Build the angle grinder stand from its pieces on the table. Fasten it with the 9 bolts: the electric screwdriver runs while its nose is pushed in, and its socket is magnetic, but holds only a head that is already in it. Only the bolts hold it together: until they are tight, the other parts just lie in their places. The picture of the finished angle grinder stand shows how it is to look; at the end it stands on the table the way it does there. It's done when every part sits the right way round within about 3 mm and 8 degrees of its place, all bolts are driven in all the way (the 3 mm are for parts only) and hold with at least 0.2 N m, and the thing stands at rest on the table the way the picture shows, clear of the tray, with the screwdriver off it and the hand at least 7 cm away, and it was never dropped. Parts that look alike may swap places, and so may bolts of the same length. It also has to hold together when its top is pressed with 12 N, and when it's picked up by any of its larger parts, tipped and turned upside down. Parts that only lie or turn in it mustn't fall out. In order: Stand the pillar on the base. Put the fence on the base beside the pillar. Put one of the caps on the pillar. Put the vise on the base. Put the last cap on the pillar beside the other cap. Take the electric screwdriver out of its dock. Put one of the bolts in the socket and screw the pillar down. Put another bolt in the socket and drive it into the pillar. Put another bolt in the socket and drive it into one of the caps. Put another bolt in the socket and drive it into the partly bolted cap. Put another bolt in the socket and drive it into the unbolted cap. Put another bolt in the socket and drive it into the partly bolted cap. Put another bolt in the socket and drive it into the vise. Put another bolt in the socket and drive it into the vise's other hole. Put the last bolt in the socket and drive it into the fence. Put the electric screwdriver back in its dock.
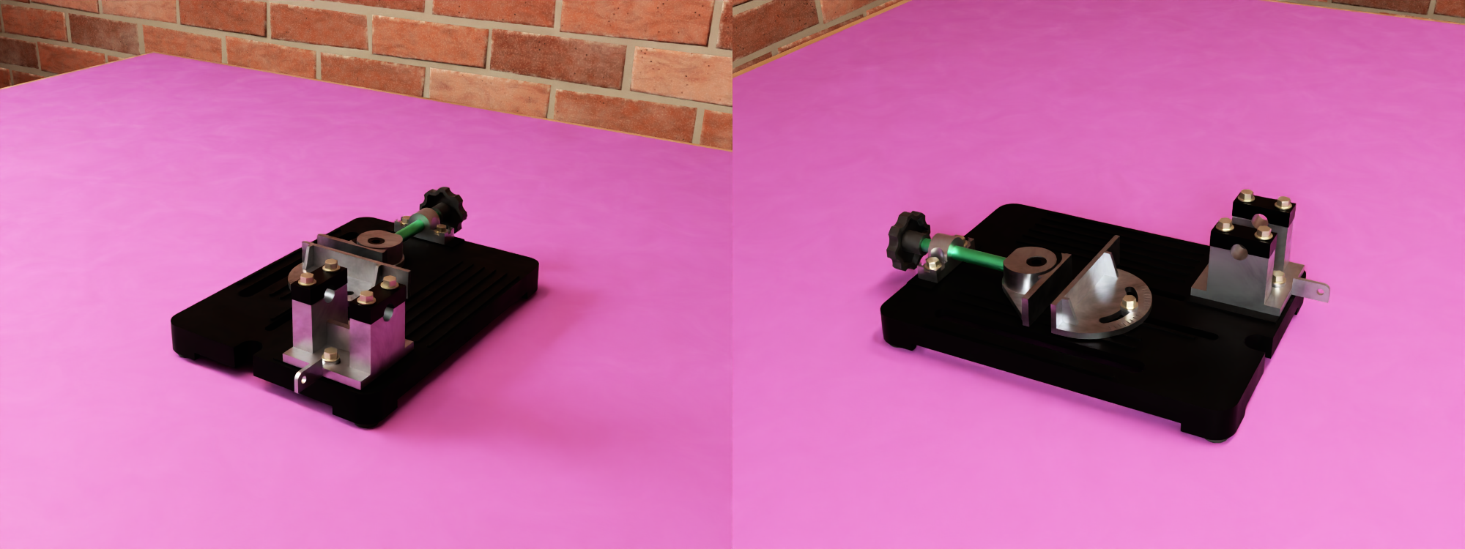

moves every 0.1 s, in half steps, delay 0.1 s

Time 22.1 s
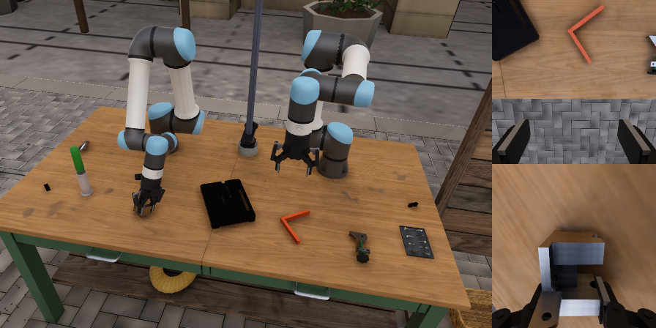C537 R411761517478595478569531565040 L544681481500600500599500483066

R502470501496504499500 L468512521507474505500
R504458500493512497500 L456516530510466506500
R516450502484526491500 L443522535512458507500
R528448505474540485500 L435526539516452509500
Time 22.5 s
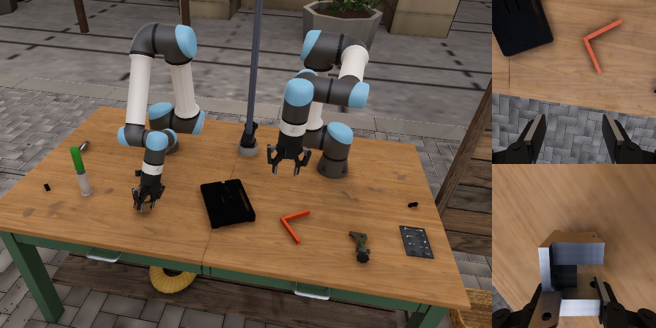C537 R412753517478594475574533559040 L536684486495600506600505505058

R536450506467546480500 L433524542519450507500
R543452506466548478500 L435522545519448506500
R546456510467546474500 L435522545520448504500
R547458512466544471500 L435524543522450504500
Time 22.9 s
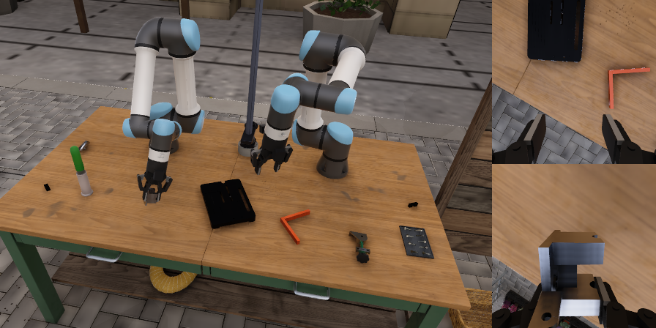C537 R419744519480590462591531526040 L523688494488598515592505539058

R549458511465544469500 L433526542525450503500
R552462510468542468500 L433526542525450502500
R552464510467540465500 L433528544526450500500
R552466510467540463500 L431528543526450500500
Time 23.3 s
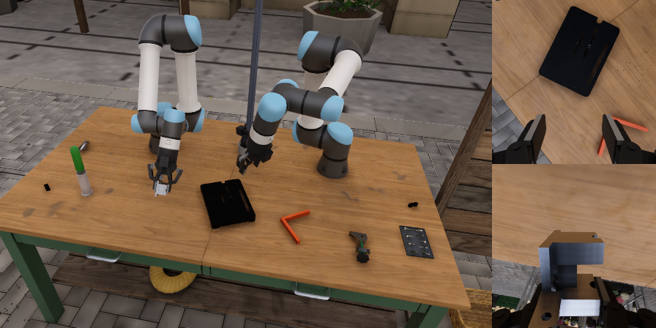C537 R431734521485581443599508485040 L507695505479594527567494574058

R553464513468538461500 L431528543527452498500
R550464514469536459500 L432526540527454496500
R550466514469534455500 L434524540527454496500
R551466512469532453500 L436524541528456494500
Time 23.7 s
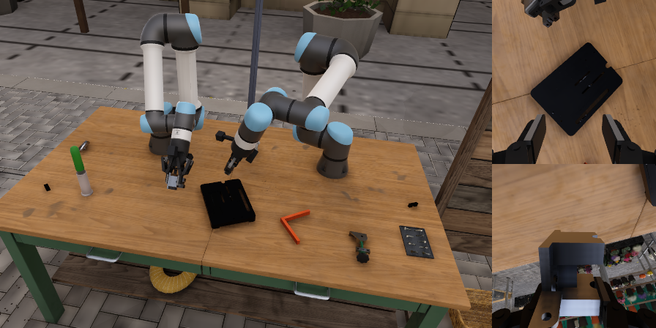C537 R442726524489569428587472459040 L492701514471589536537475590058

R554464511472530452500 L443520535526460493500
R552464510474528453500 L451516530524466494500
R549466511476526454500 L463510522519474497500
R546472510479522457500 L474508517513482499500
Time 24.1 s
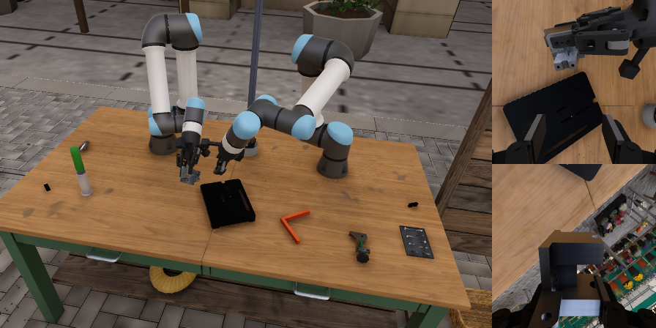C537 R454718527493555417560436452040 L480705522465583544509457590058

R536478508484514465500 L486502507
R526486506489510474500 L495500502502498501500
R514492503
R504496501497502497500
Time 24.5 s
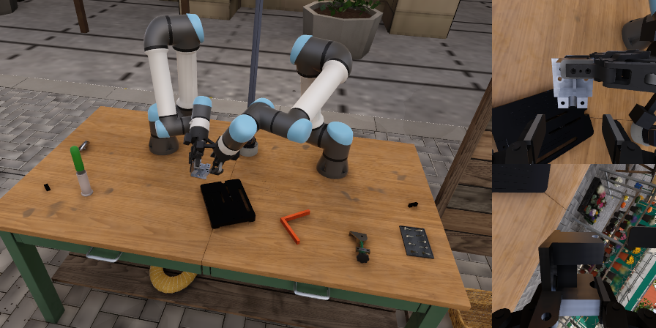C537 R461714528496547412537419455040 L478705524463581545504453588058

L501500498
hold
hold
hold
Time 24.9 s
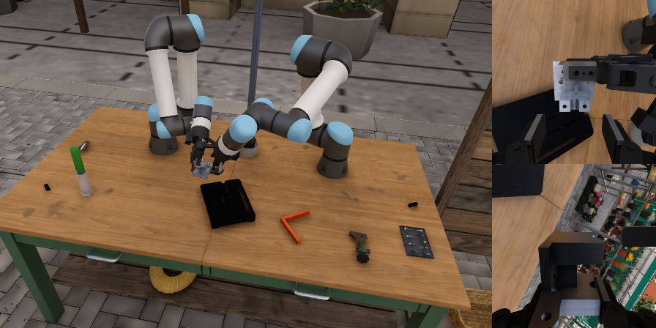C537 R461714528496547412537419455040 L478705523463581545504453588058

hold
hold
hold
R500500500
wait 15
L499504502
L495512507
L491522511
L486534518
